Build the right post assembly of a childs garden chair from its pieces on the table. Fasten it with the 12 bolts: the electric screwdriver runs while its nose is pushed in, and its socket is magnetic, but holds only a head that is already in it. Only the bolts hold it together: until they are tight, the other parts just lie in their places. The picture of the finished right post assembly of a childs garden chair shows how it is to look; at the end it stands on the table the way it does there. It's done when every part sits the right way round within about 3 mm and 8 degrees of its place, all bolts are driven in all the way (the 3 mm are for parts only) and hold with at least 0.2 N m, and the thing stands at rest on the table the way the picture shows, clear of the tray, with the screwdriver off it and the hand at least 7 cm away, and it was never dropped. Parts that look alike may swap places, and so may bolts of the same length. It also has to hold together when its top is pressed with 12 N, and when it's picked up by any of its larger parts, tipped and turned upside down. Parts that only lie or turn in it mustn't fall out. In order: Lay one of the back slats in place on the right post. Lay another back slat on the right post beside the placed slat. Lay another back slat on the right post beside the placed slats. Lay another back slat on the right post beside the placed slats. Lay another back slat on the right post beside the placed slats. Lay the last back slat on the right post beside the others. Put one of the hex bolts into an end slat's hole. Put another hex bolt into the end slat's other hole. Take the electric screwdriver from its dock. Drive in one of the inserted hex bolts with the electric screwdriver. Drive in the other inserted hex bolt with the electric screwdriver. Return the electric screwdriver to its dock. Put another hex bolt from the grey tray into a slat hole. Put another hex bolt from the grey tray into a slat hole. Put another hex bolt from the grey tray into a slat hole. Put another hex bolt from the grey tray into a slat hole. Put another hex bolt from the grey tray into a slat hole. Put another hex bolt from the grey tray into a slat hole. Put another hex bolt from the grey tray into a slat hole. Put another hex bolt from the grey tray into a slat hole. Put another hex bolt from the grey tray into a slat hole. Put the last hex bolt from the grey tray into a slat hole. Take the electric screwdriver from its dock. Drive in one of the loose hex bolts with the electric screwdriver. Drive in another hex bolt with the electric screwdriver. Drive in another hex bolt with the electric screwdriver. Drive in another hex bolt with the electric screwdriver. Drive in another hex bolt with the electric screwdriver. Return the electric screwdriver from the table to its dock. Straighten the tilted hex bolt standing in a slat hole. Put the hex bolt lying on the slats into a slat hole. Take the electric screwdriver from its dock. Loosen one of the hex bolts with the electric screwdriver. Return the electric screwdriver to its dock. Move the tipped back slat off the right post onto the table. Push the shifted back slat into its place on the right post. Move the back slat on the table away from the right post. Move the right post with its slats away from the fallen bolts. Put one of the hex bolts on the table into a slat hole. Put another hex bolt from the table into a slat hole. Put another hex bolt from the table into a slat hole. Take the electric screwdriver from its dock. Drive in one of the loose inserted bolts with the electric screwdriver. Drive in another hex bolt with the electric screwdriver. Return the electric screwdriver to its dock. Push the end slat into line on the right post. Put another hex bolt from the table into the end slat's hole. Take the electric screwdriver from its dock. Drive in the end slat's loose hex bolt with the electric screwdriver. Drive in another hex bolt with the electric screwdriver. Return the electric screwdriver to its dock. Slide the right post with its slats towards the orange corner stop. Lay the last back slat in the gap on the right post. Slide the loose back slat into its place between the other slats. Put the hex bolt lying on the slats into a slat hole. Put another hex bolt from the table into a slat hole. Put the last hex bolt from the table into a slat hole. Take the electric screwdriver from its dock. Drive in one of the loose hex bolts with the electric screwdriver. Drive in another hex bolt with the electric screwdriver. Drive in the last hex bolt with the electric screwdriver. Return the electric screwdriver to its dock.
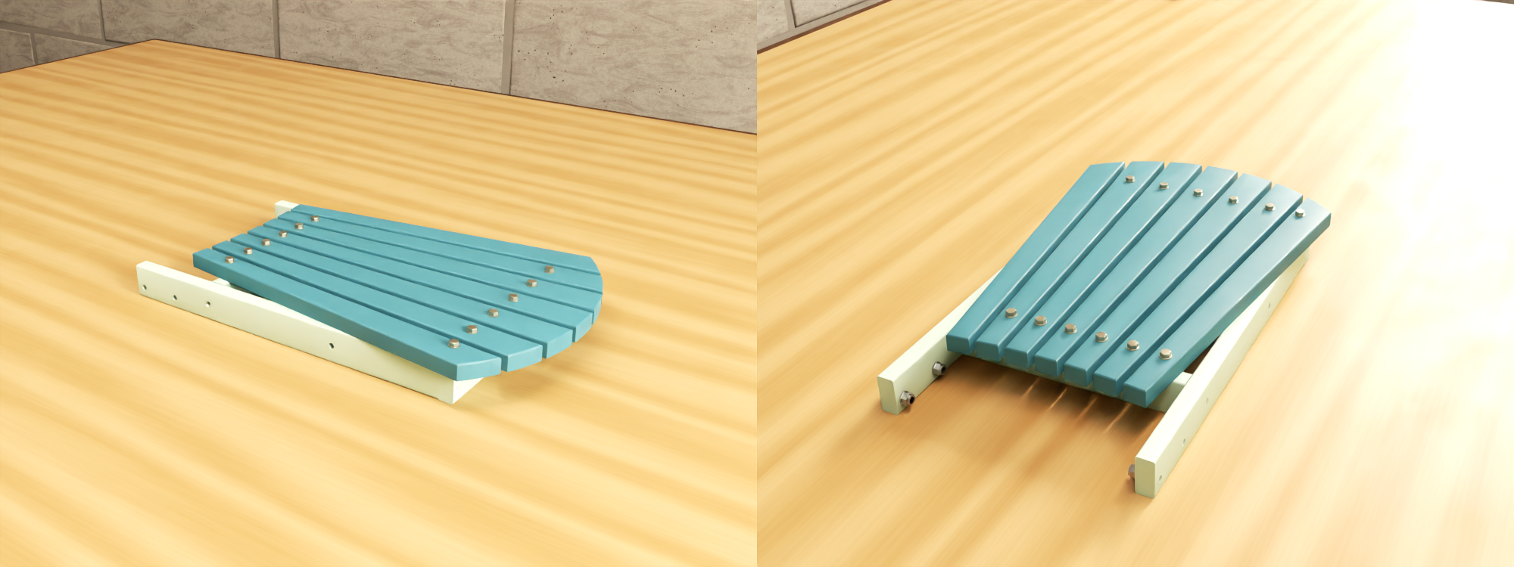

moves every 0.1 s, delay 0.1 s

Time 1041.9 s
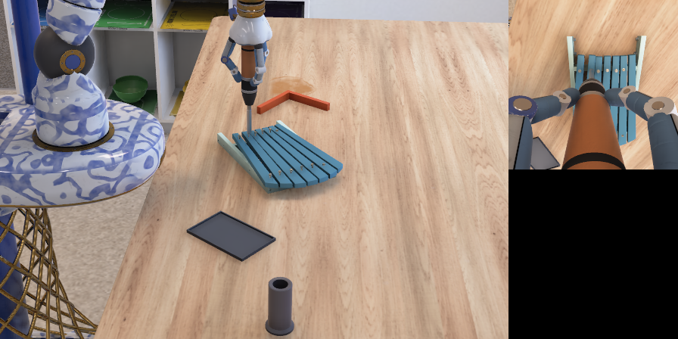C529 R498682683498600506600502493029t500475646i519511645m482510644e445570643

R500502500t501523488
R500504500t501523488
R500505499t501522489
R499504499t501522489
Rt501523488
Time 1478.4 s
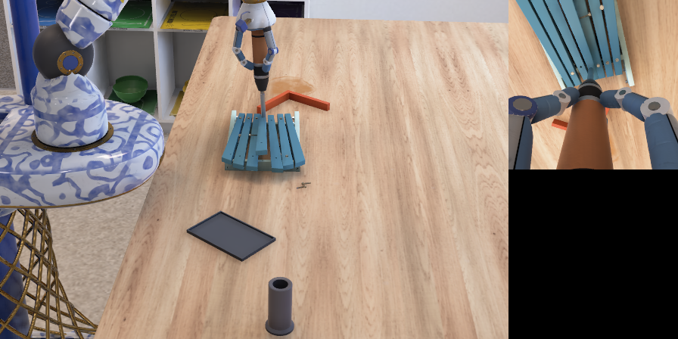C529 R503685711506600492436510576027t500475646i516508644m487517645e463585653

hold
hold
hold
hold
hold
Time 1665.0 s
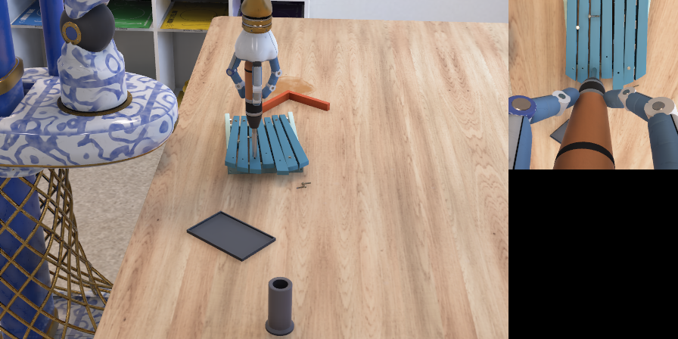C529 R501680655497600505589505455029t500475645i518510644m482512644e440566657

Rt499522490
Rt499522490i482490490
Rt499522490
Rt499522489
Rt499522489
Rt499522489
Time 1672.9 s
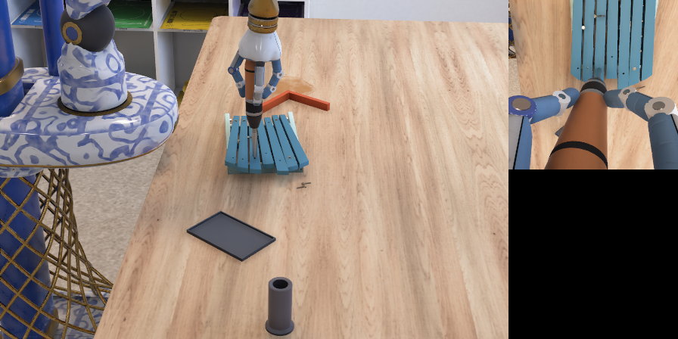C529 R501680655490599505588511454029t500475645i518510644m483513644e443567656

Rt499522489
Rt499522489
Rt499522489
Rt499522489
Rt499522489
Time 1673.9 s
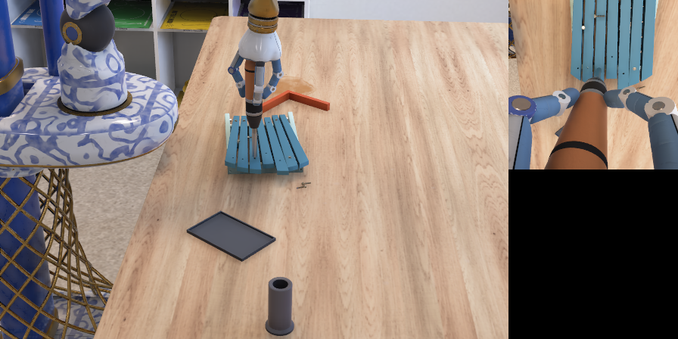C529 R501680655490599505588511454029t500475645i518510644m483513644e443567656

Rt499522489
Rt499522488
Rt499523488
Rt499523488
Rt499522488
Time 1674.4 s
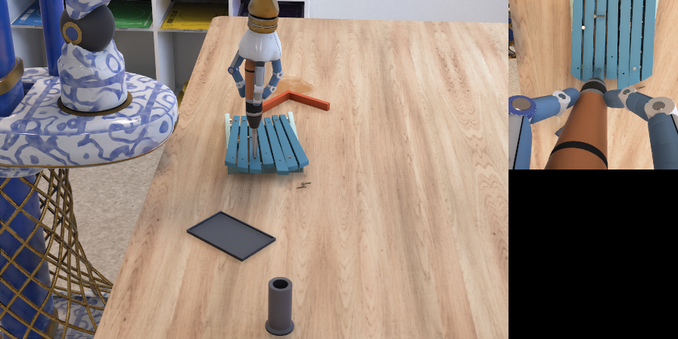C529 R501680655490599505588511454029t500475645i518511644m483513644e443567656

Rt499522488
Rt499522488
Rt499523488
Rt499523488
Rt499522488
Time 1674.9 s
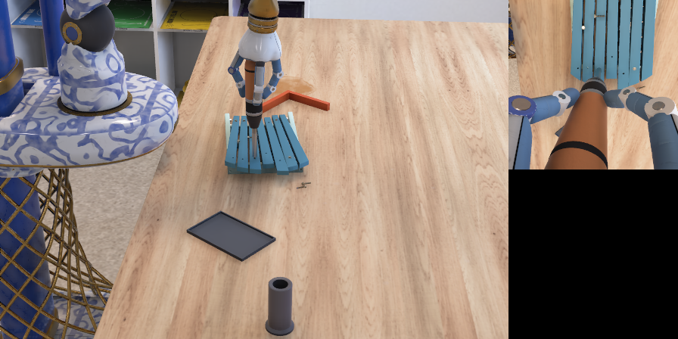C529 R501680655490599505588511454029t500475645i518511644m483513644e443567656

Rt499522488
R500499500500500502500t499523488
Rt499523488
R500499500501500503500t499523488
Rt499522488
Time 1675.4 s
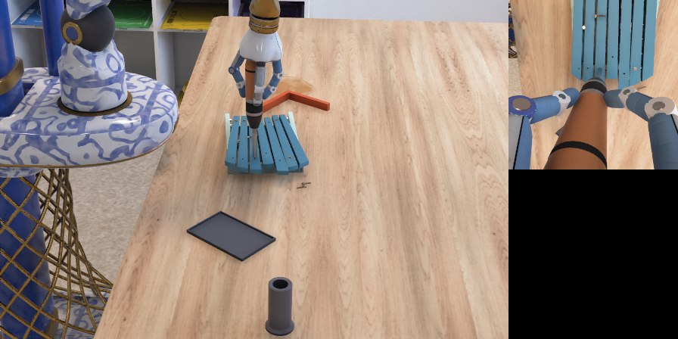C529 R501680656488599505588513454029t500475645i518511644m483513644e444568656

R500498500500500502500t499523488
R499498500t499523488
Rt499523488
Rt499523488
Rt499523488
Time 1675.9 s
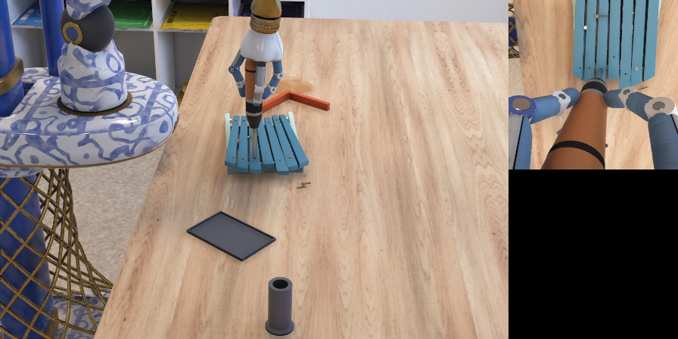C529 R501680655487599505588513454029t500475645i518511644m483513644e444568656

Rt499523488
Rt499523488
Rt499523488
Rt499523488
Rt499523488
Rt499523488
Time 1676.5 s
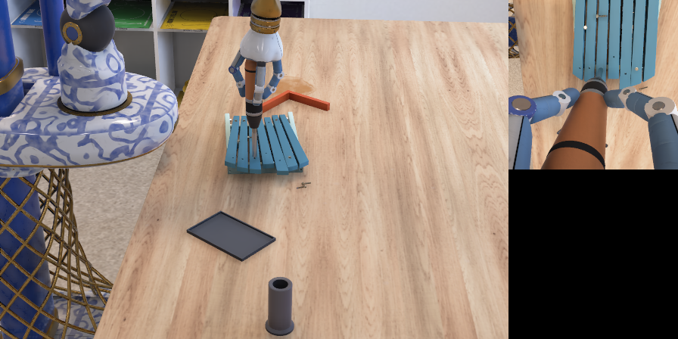C529 R501680655487599505588513454029t500475645i518511644m483513644e444568656

Rt499523488
Rt499523488
Rt499523488
Rt499523488
Rt499523488
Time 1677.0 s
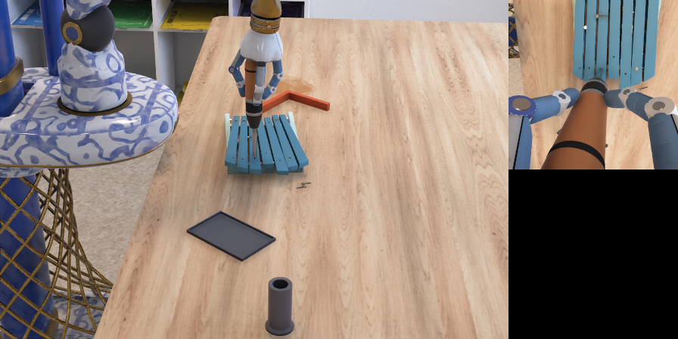C529 R501680655487599505588513454029t500475645i518511644m483513644e444568656

Rt499523488
Rt499523488
Rt499523488
Rt499523488
Rt499523488
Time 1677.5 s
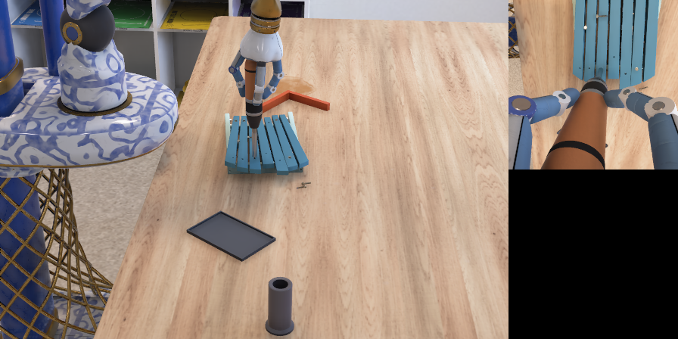C529 R501680655487599505588513454029t500475645i518511644m483513644e444568656

Rt499523488
Rt499523488
Rt499523488
Rt499523488
Rt499523488
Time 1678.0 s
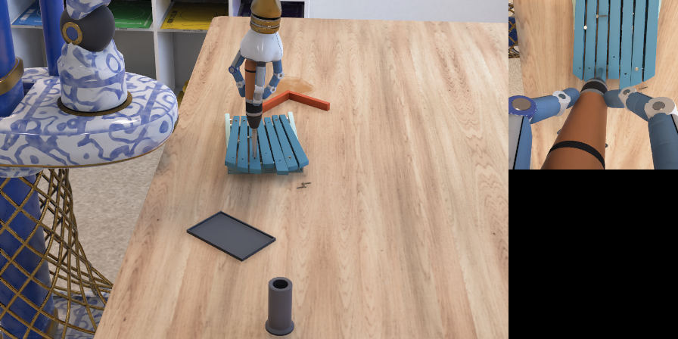C529 R501680655487599505588513454029t500475645i518511644m483513644e444568656

Rt499523488
Rt499523488
Rt499523488
Rt499523488
R500499500500500502500t499523488
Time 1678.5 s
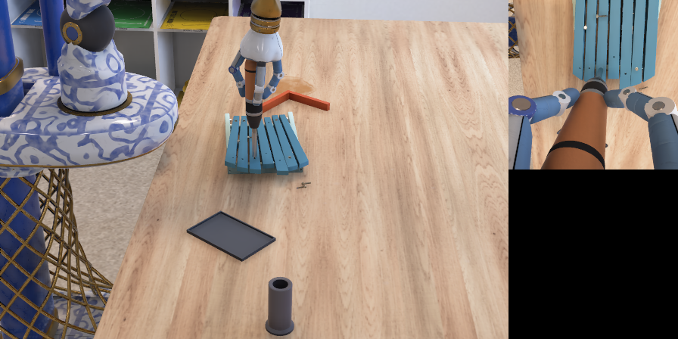C529 R501680655487599505588513454029t500475645i518511644m483513644e444568656

R500499500500500503500t499523488
Rt499523488i483492492
R499499500501500503500t499523488
Rt499523488
Rt499523488m522482485
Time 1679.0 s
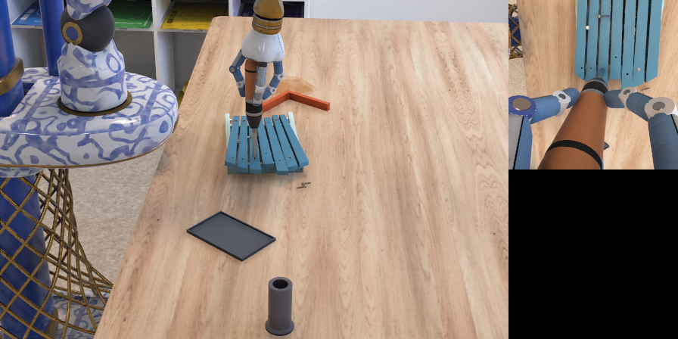C529 R501680655484599505588516454029t500475645i518511644m482513644e446569655

Rt499523488i484491493m521482485
Rt499523488
Rt499523488m522482485
Rt499523488
Rt499523488
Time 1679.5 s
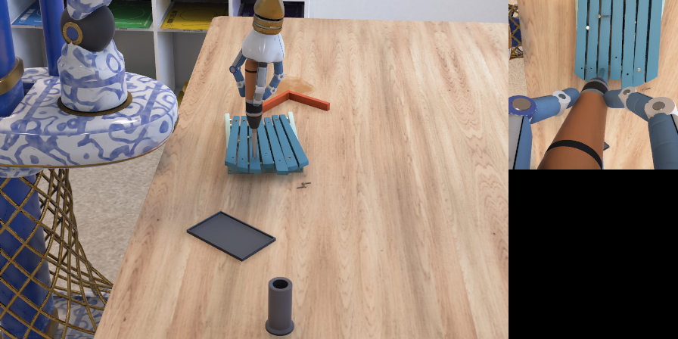C529 R501680655484599505588516454029t500475645i518511644m482513644e446569655

Rt499523488
Rt499523488
Rt499523488
Rt499523488
Rt499523488m522482484
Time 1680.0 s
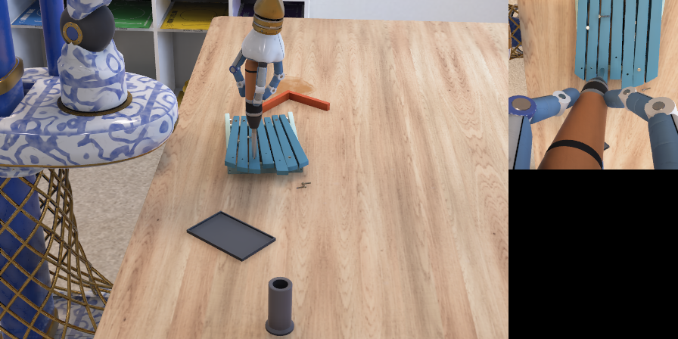C529 R501680655484599505588516454029t500475645i518511644m482513644e446569655

Rt499523488
Rt499523488
Rt499523488
Rt499523488
Rt499523488
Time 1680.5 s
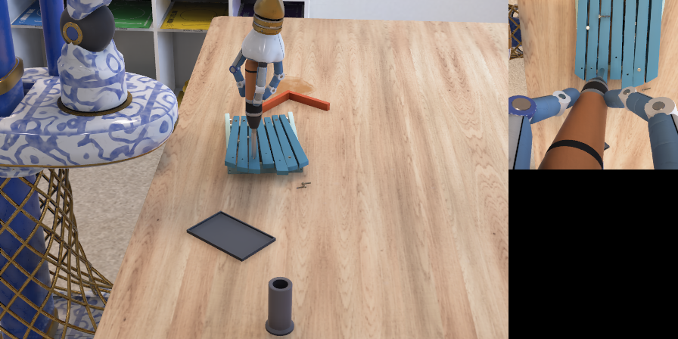C529 R501680655484599505588516454029t500475645i518511644m483513644e446569655

Rt499523488
Rt499523488
Rt499523488
Rt499523488
Rt499523488
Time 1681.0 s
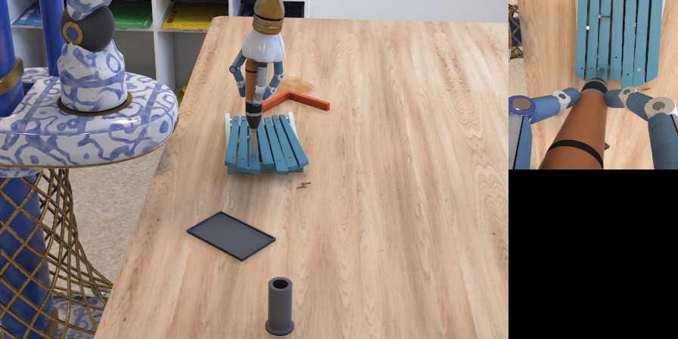C529 R501680655484599505588516454029t500475645i518511644m483513644e446569655

Rt499523488
Rt499523488
Rt499523488
Rt499523488
Rt499523488
Rt499523488
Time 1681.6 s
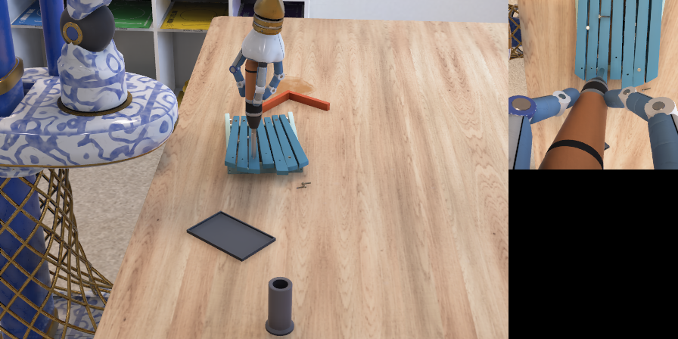C529 R501680655484599505588516454029t500475645i518511644m483513644e446569655

Rt499523488
Rt499523488
Rt499523488
Rt499523488
Rt499523487
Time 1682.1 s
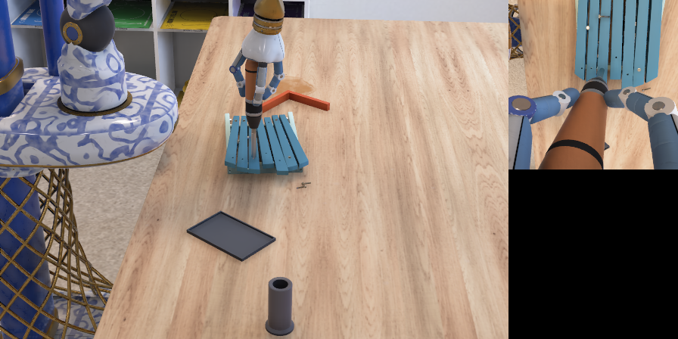C529 R501680655484599505588516454029t500475645i518511644m483513644e446569655

Rt499523487
Rt499523488
Rt499523488
Rt499523488
Rt499523488
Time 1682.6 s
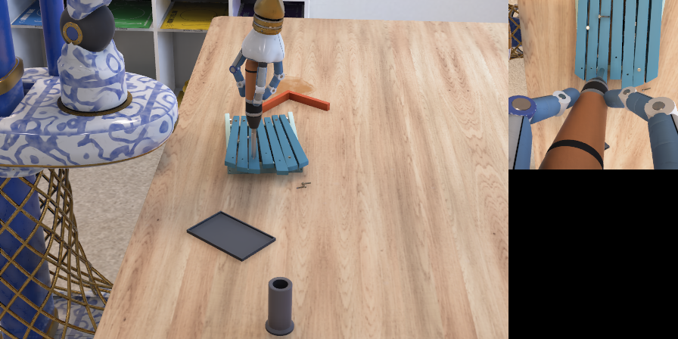C529 R501680655484599505588516455029t500475645i518511644m483513644e446569655

Rt499523488
Rt499523488i483491492
Rt499523488
Rt499523488
Rt499523488
Rt499523488
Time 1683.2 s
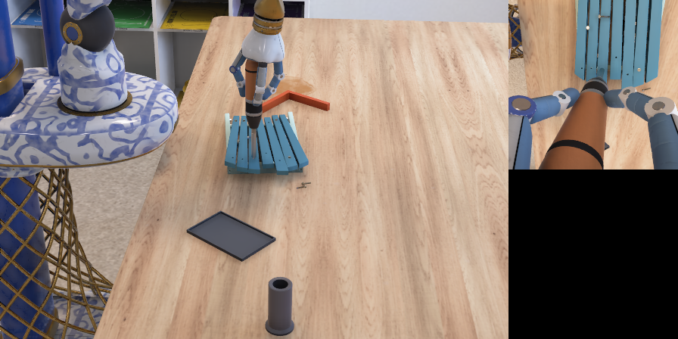C529 R501680655484599505588516454029t500475645i518511644m483513644e446569655

Rt499523488
Rt499523488
Rt499523488
Rt499523488
Rt499523488
Rt499523488
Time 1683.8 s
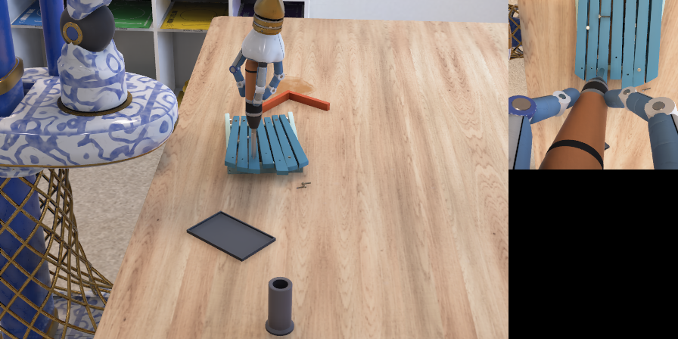C529 R501680655484599505588516455029t500475645i518511644m483513644e446569655

Rt499523488
Rt499523488
Rt499523488m522482485
Rt499523488
Rt499523488
Rt499523488
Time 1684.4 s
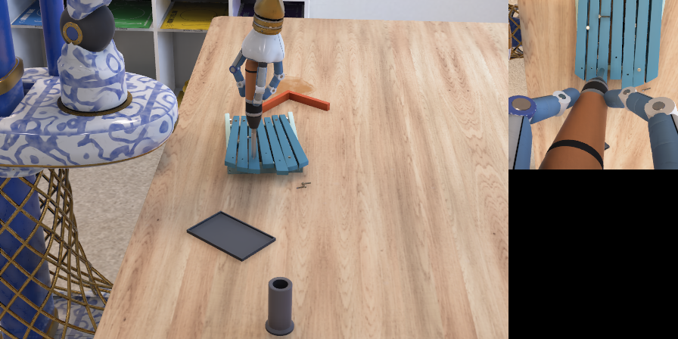C529 R501680655484599505588517454029t500475645i518511644m483513644e446569655

Rt499523488
Rt499523488
R499498500t499523488
Rt499523488
Rt499523488
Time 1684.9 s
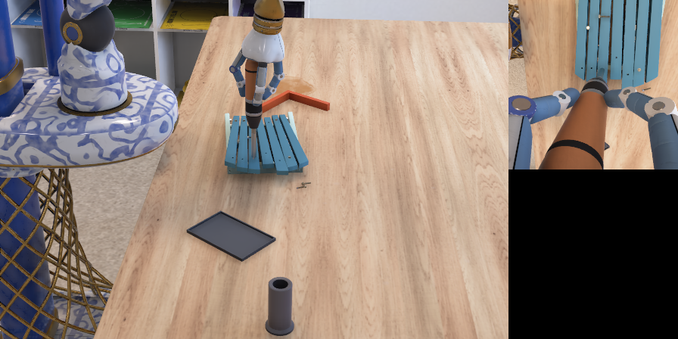C529 R501680655484599505588516454029t500475645i518511644m483513644e446569655

R499499500t499523488
Rt499523488
Rt499523488
Rt499523488
Rt499523488
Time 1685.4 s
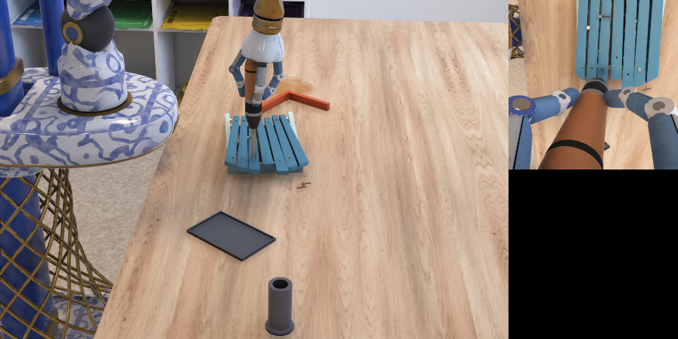C529 R501680655484599505588516454029t500475645i518511644m483513644e446569655

Rt499523488
Rt499523488
Rt499523488
Rt499523488
Rt499523488
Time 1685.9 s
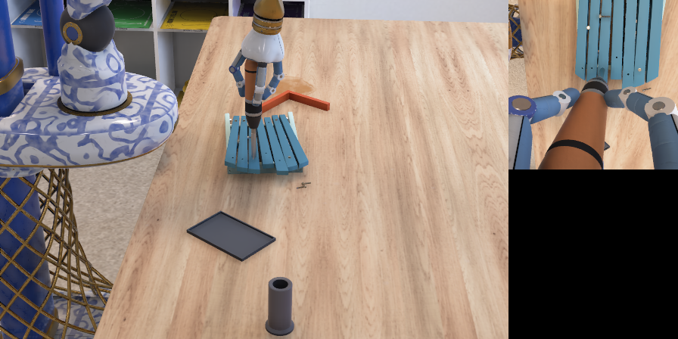C529 R501680655484599505588517454029t500475645i518511644m483513644e446569655

Rt499523488
Rt499523488
Rt499523488
Rt499523488
Rt499523488
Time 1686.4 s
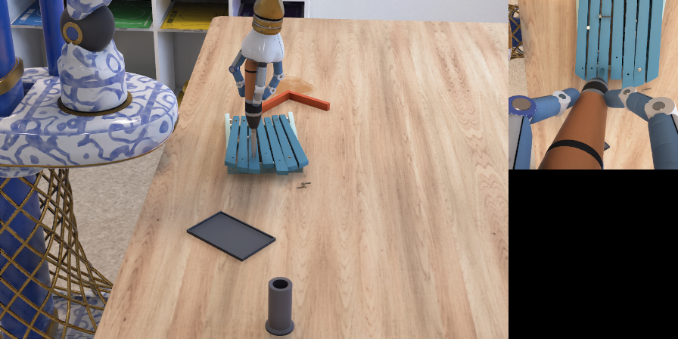C529 R501680655484599505588517454029t500475645i518511644m483513644e446569655

Rt499523488
Rt499523488
Rt499523488
Rt499523488
Rt499523488
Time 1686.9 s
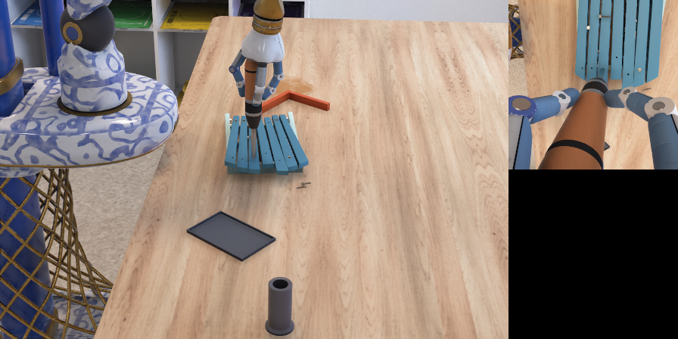C529 R501680655484599505588517454029t500475645i518511644m483513644e446569655

Rt499523488
Rt499523488
Rt499523488
Rt499523488
Rt499523488
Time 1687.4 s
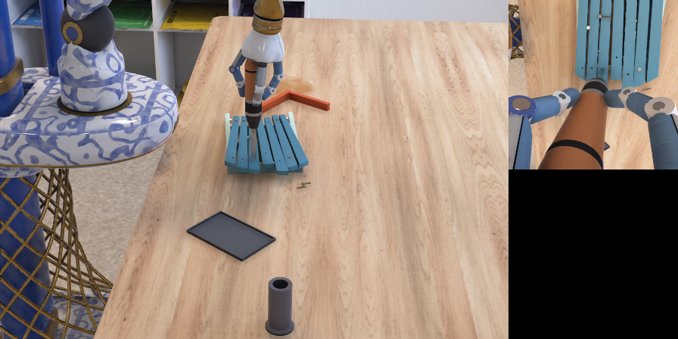C529 R501680655484599505587517454029t500475645i518511644m483513644e446569655

Rt499523488
Rt499523488
Rt499523488
Rt499523488
Rt499523488
Rt499523488
Rt499523488
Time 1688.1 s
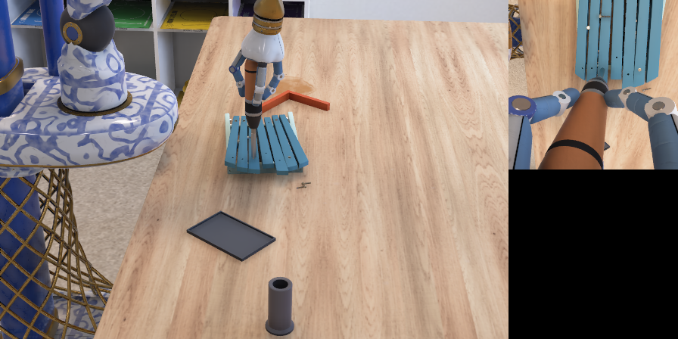C529 R501680655484599505587517454029t500475645i518511644m483513644e446569655

R499498500t499523488
Rt499523488
Rt499523488
Rt499523488
Rt499523488
Rt499523488
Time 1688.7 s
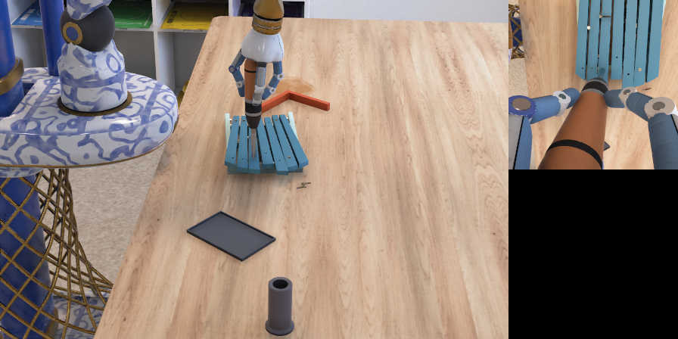C529 R501680655484599505587517454029t500475645i518511644m483513644e446569655

Rt499523488
Rt499523488
Rt499523488
Rt499523488
Rt499523488
Rt499523488
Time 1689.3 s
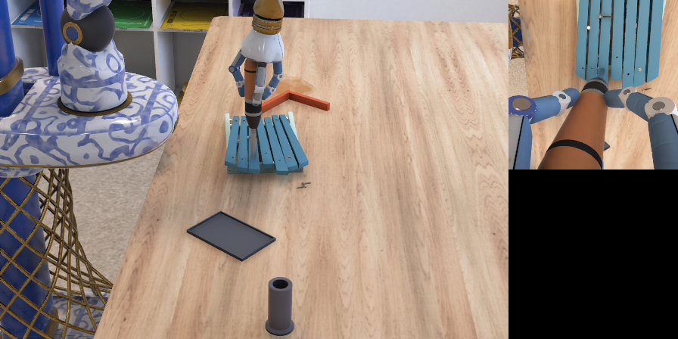C529 R501680655484599505587517455029t500475645i518511644m483513644e446569655

Rt499523488
Rt499523488
Rt499523488
Rt499523488
Rt499523488
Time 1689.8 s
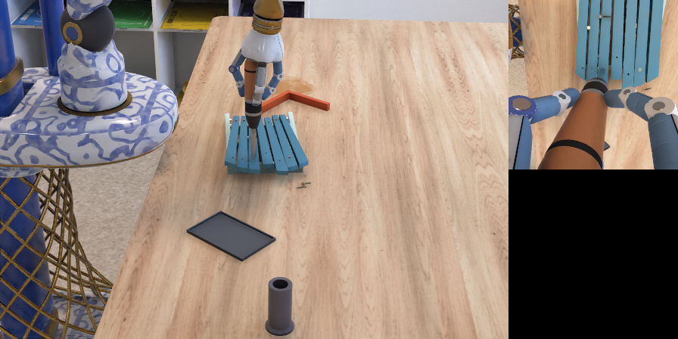C529 R501680655484599505587517454029t500475645i518511644m483513644e446569655

Rt499523488
Rt499523488
Rt499523488
Rt499523488
Rt499523488
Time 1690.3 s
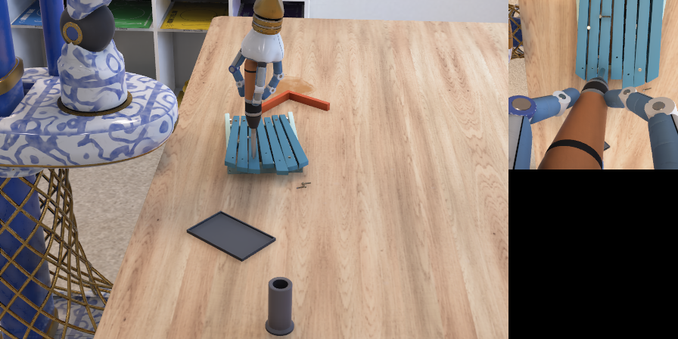C529 R501680655484599505587517454029t500475645i518511644m483513644e446569655

Rt499523488
Rt499523488
Rt499523488i482490491
Rt499523488
Rt499523488
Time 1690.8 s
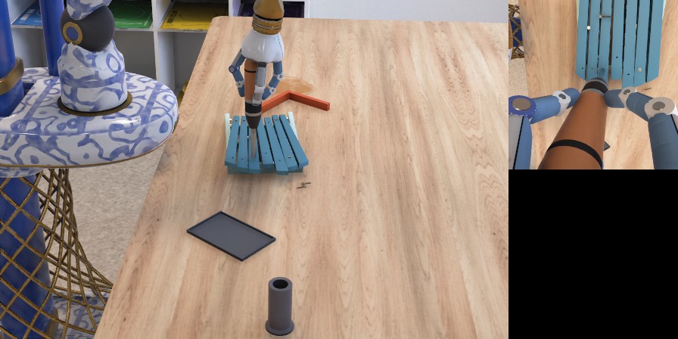C529 R501680655484599505587517454029t500475645i518511644m483513644e446569655

Rt499523488
Rt499523488
Rt499523488
Rt499523488
Rt499523488
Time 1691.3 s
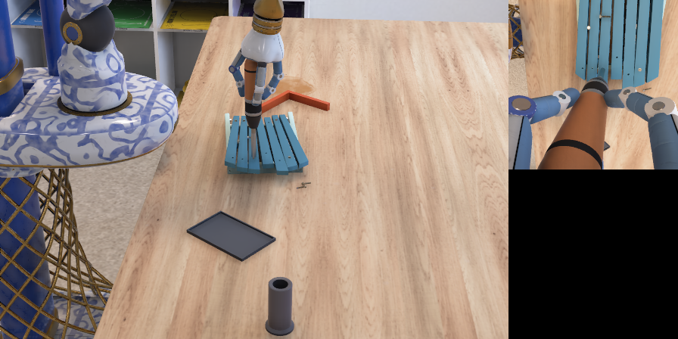C529 R501680655484599505587517454029t500475645i518511644m483513644e446569655

R499499500t499523488
Rt499523488
Rt499523488
R499498500t499523488m522483485
Rt499523488
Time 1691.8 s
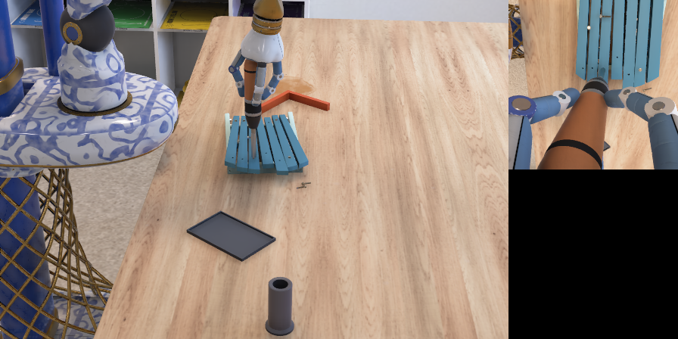C529 R501680655484599505587517454029t500475645i518511644m483513644e446569655

Rt499523488
R499499500t499523488
Rt499523488
Rt499523488
Rt499523488
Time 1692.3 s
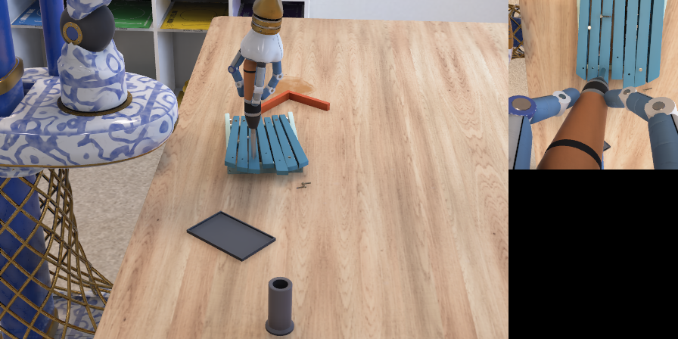C529 R500680655484599505587517454029t500475645i518511644m483513644e446569655

Rt499523488
Rt499523488
Rt499523488
Rt499523488
Rt499523488
